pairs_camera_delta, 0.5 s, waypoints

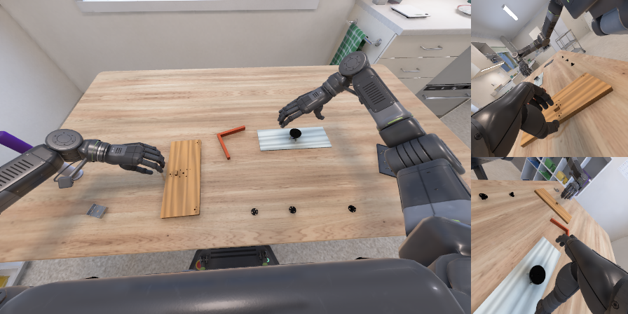R 256 -129 618, -1 53 85, -97 19 -13, 96, tips 15 -36 106, 21 130 107, 3 130 109, -12 130 105, -31 125 84. L -276 45 541, 41 46 79, -91 26 32, 32, tips 15 -23 124, 21 -71 125, 4 -70 125, -13 -71 122, -27 -72 109. Base. Head -3 53. Camera 551, 1 -53 -85

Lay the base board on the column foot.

R: position x=-16 y=+6 z=-3 rotation rx=-0.1 ry=+0.3 rz=+0.4 thumb thumb_x=+0 thumb_y=+1 thumb_z=+1 index index_x=+0 index_y=-1 index_z=+1 middle middle_x=+0 middle_y=+0 middle_z=+0 ring ring_x=+0 ring_y=+0 ring_z=+0 little little_x=+1 little_y=+0 little_z=+0 | L: position x=-5 y=-6 z=-6 rotation rx=-1.3 ry=-3.1 rz=-3.1 grip=+1 thumb thumb_x=+0 thumb_y=+0 thumb_z=+0 index index_x=+0 index_y=+0 index_z=+0 middle middle_x=+0 middle_y=-1 middle_z=+0 ring ring_x=+0 ring_y=-1 ring_z=+0 little little_x=+0 little_y=+0 little_z=+0
